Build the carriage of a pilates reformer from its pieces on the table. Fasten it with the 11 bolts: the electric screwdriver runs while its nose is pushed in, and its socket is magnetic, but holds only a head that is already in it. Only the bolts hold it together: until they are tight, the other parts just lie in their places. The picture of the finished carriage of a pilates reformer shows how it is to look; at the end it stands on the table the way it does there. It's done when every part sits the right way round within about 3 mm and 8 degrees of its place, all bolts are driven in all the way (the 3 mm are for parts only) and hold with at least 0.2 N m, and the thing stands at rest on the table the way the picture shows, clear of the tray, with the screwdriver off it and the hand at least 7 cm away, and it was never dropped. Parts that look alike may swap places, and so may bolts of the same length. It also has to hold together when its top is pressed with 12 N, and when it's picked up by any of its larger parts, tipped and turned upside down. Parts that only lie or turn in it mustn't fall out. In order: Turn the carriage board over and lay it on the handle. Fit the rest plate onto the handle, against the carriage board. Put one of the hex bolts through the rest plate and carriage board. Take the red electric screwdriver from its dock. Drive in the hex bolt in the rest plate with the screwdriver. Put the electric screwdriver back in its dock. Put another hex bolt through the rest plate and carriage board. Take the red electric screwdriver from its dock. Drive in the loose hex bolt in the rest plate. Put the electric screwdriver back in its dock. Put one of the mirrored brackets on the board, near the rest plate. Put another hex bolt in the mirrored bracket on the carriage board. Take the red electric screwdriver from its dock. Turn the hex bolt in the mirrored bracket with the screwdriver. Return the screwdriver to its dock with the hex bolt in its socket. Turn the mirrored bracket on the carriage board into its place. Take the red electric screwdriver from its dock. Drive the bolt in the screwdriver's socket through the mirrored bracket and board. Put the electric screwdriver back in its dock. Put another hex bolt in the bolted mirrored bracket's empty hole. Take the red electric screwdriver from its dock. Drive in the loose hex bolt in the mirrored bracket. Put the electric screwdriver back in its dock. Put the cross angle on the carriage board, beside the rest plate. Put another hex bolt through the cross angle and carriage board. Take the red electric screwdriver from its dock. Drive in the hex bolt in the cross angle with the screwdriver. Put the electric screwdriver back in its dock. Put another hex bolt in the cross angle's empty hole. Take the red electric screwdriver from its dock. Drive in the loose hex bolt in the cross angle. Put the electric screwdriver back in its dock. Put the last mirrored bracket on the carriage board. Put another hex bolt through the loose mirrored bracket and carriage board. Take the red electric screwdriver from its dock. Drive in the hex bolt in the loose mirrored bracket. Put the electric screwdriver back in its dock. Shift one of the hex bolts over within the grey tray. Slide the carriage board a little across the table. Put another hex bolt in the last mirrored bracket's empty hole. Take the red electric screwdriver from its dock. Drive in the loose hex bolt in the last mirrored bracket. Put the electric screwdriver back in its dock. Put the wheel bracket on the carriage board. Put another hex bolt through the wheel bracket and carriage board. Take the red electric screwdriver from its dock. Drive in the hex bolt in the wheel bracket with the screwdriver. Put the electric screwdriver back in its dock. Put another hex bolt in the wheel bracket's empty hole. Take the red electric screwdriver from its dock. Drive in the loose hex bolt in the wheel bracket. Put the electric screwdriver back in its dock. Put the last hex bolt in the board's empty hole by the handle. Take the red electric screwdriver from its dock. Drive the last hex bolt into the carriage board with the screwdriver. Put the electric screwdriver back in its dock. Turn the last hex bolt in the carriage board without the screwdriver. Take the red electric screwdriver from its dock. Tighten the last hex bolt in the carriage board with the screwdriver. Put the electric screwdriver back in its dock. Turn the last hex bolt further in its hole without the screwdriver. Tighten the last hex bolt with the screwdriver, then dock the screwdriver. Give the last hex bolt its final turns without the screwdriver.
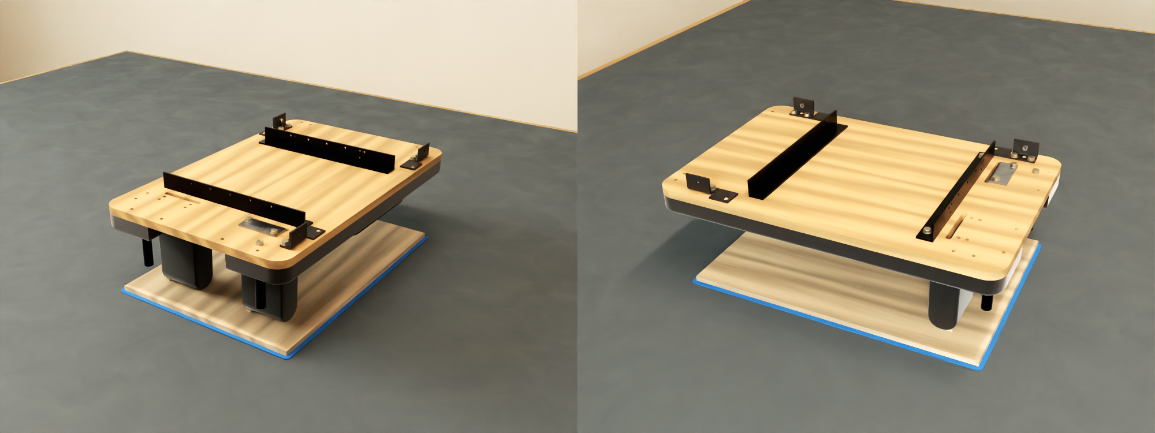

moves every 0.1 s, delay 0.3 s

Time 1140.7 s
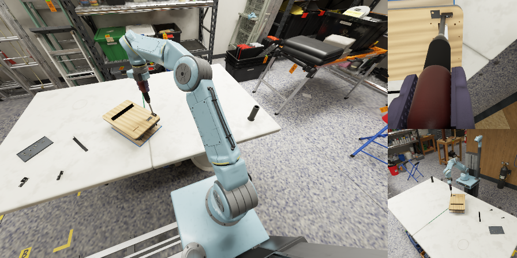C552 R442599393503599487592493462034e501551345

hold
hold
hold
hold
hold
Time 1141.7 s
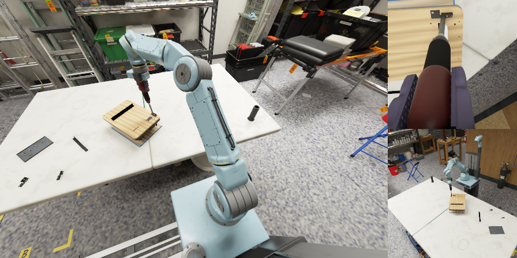C552 R442599393503599487592492462034e501551345

hold
hold
hold
hold
hold
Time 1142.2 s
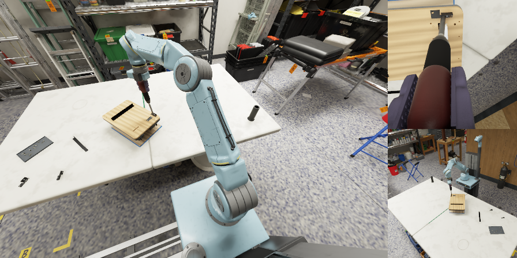C552 R442599393503599487592492462034e501551345

hold
R500500500500500500515
R500500500500500500506
hold
hold
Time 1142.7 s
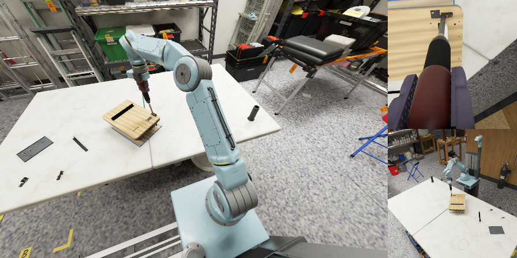C552 R442599393503599487592492462034e501551345

hold
hold
hold
hold
hold
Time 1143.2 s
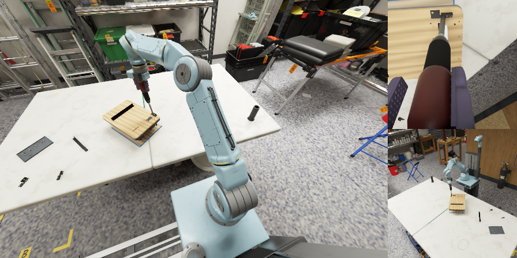C552 R442599393503599487592492462046e501551345

R500500500501499499500
R500500499502498499500
hold
R500499499502499499500
R500498499502498499500
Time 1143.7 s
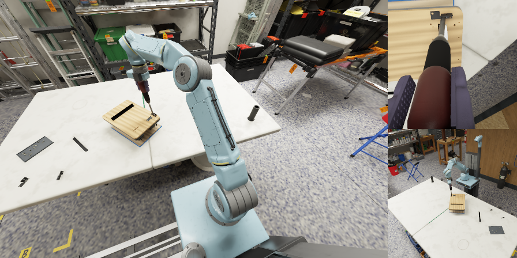C552 R442599393504599488592492463040e501551345

hold
hold
hold
hold
hold
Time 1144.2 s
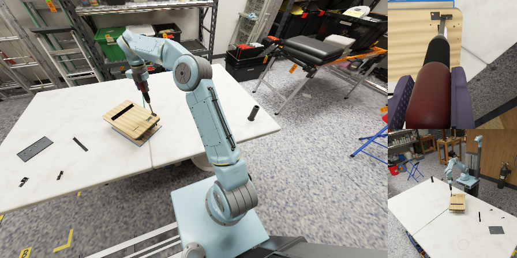C552 R442598392505599491593492465040e501550344

hold
hold
hold
hold
hold
